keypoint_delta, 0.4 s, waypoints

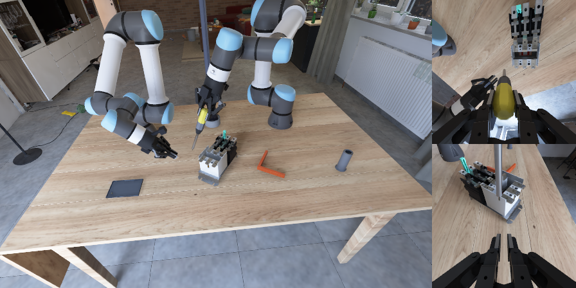R -230 610 666, 70 71 4, 8 -2 -100, 11. L -68 423 687, -37 93 -2, 76 29 -59, 30. Camera 760, -4 65 76, 100 6 0

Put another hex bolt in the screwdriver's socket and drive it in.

R500500500 L493486514540503531577527478
